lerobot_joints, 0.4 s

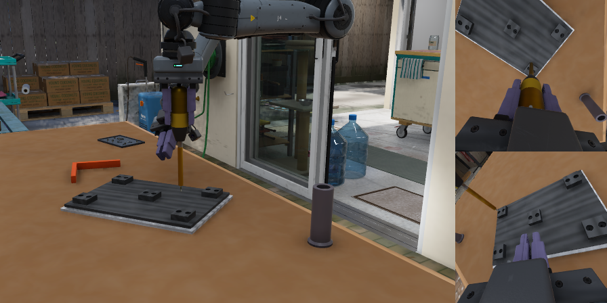R joints -18 20 -43 87 -13 -4 17, 243 37 96, 40 73 -55, 70 -63 -33, 8. L joints -29 -9 8 125 -34 -96 -86, 255 225 217, 0 0 -100, -95 32 0, 36. Torso joints 648. Base. Camera 517 1144 400, -36 -90 -26, -93 37 1
{"right_j1.pos": -18.0, "right_j2.pos": 19.5, "right_j3.pos": -42.8, "right_j4.pos": 87.1, "right_j5.pos": -13.0, "right_j6.pos": -4.4, "right_j7.pos": 16.8, "right_grip.pos": 8, "left_j1.pos": -29.1, "left_j2.pos": -8.6, "left_j3.pos": 8.0, "left_j4.pos": 125.2, "left_j5.pos": -33.6, "left_j6.pos": -96.1, "left_j7.pos": -86.3, "left_grip.pos": 38, "t1.pos": 648.1, "forward.pos": 0.0, "left.pos": 0.0, "turn_left.pos": 0.0}

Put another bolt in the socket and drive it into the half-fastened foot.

{"right_j1.pos": -22.6, "right_j2.pos": 26.7, "right_j3.pos": -30.8, "right_j4.pos": 92.9, "right_j5.pos": -23.6, "right_j6.pos": -8.4, "right_j7.pos": 42.6, "right_grip.pos": 9, "left_j1.pos": -29.9, "left_j2.pos": -7.3, "left_j3.pos": 11.4, "left_j4.pos": 121.9, "left_j5.pos": -33.8, "left_j6.pos": -91.2, "left_j7.pos": -88.3, "left_grip.pos": 27, "t1.pos": 648.2, "forward.pos": 0.0, "left.pos": -0.2, "turn_left.pos": 0.0}
